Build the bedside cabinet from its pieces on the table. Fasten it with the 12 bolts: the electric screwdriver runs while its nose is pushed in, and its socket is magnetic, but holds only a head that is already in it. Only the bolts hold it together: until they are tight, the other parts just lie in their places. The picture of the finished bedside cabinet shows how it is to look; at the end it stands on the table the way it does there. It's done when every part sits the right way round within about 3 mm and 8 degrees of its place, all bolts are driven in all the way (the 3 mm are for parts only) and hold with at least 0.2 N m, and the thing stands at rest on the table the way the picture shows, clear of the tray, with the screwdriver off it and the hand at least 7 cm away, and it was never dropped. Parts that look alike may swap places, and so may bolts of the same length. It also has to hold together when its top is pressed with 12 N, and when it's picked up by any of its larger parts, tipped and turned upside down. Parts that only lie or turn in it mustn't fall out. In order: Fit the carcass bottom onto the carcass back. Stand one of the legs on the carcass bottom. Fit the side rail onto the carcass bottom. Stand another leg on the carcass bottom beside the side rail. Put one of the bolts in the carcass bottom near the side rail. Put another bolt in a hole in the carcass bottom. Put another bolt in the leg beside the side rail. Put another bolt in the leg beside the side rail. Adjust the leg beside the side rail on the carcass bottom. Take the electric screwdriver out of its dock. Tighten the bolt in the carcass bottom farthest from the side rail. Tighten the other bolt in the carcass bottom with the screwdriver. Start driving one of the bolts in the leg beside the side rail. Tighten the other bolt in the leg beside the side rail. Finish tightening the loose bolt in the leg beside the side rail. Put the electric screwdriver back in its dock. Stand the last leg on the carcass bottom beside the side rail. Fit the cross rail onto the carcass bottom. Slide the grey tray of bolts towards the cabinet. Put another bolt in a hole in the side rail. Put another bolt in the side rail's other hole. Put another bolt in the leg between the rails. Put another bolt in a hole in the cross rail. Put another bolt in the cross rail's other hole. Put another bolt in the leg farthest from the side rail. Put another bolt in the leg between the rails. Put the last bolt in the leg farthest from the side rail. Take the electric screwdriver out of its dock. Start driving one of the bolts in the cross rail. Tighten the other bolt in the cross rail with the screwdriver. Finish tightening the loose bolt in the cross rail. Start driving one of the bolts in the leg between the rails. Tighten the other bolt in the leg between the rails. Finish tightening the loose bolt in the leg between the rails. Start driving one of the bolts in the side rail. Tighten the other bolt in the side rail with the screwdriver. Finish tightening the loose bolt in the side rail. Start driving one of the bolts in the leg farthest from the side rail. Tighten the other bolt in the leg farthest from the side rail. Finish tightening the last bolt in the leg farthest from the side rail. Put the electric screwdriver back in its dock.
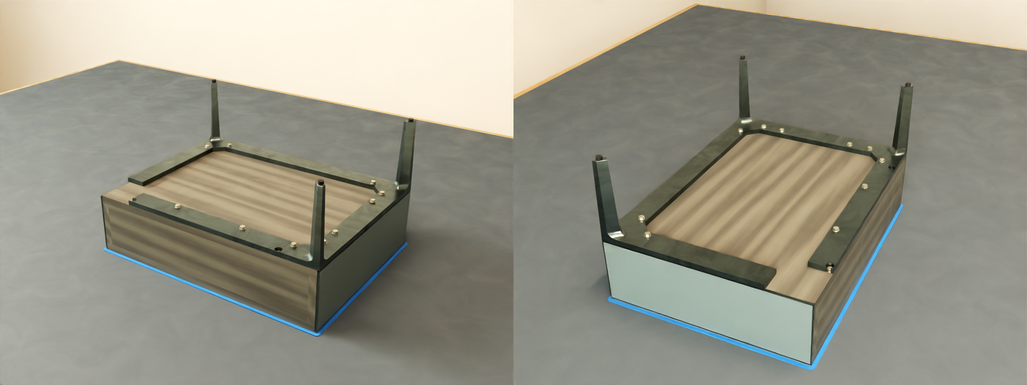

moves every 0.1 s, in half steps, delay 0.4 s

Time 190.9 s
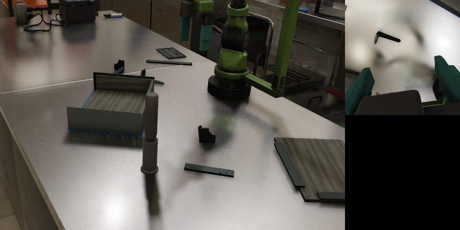C526 R521583530500600500447500585094e558522599

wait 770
R505502497500498500500
R509506491500496500500
R521512483502492502500
R533518473502486502500
R545526461502480502500
R559534451502474502500
R565542448502472500460
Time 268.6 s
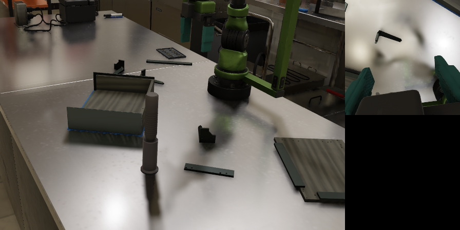C526 R523584529500600500446500584094e558522598

R569546448502472500460
R569548448500472500460
R569550448500472498460
R569554448501472496463
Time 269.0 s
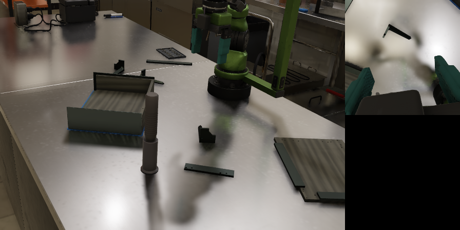C526 R534590520498600501433497574094e558523594

R569556450498472498500
R568556454498472498500
R564558458499472496500
R563560460499472496500
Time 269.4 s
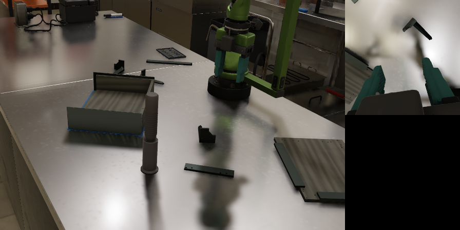C526 R549601509498600502419497558051e558526585

R564562458498472498500
R562562455498472498500
R560560455498472498500
R562562455498472500500
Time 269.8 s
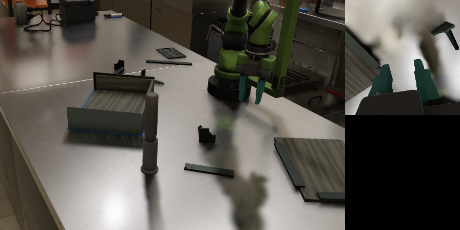C526 R563614500500600502408499540036e558531573

R562564453498472502500
R555562458498474500500e513556447
R546552463498478500500
R533538471496484499500e501540468
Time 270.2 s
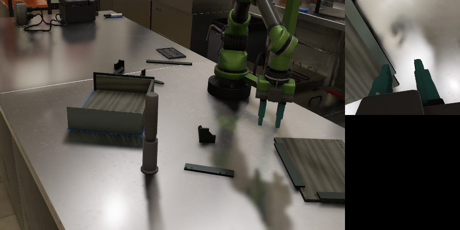C526 R577627490501600502402501520036e561539561

R523524481496488501500
R510512489498494502500e496516489
R505504495500498500500
hold
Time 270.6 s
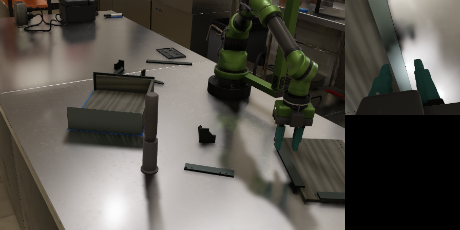C526 R588639482500600501400500502036e565551550

hold
hold
hold
hold
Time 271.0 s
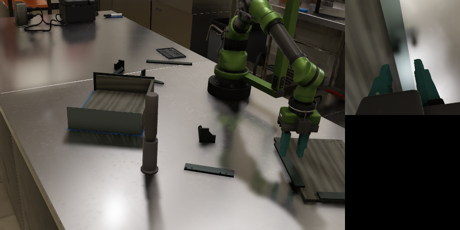C526 R590642480500600500400500498036e564555547

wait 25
R500502500
R500504500
R500512502
R500520502
R498526500
R500526500
R502522500
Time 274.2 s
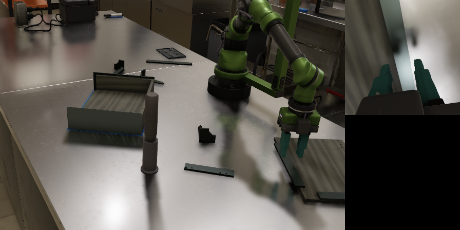C526 R590642480500600500400500498036e564555547

R502518502
R500512500
R498506500
hold
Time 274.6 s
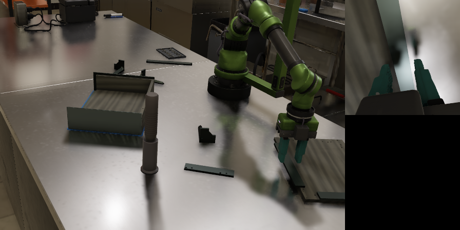C526 R590647480500600500400500498036e564557546

R500502500
R500500498500498500464
hold
R500500500
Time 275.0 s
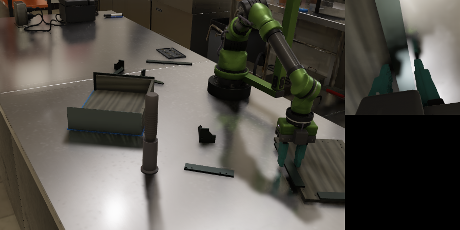C526 R590650480500600500400500498036e564558545

hold
hold
hold
hold
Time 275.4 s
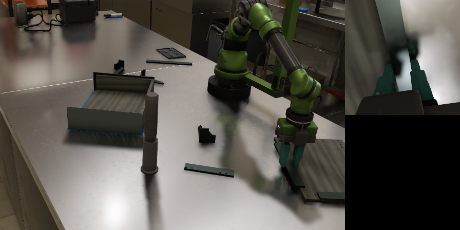C526 R590650480500600500400500497025e564558545

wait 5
R495502503
R491502507
R478502511500496500500
R467500515500492500500
R454500519500490500500
R448500522500490502500
R443500525502488502500
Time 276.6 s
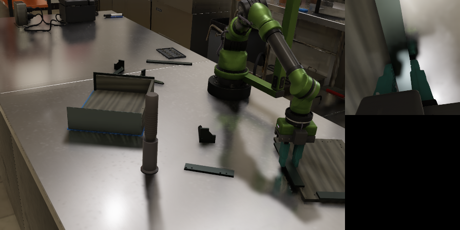C526 R590650480500600500400500497025e564558545

R443500525502488502500
R443500525502488500500
R445502526502488500500
R443500527500488500500
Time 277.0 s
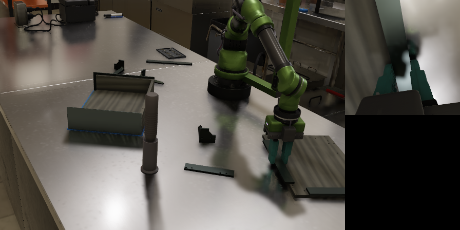C526 R582650484501600499400501492025e558554548

R443500527500488502500
R443500525500488502500
R448502522500488500500
R452500521502488500500
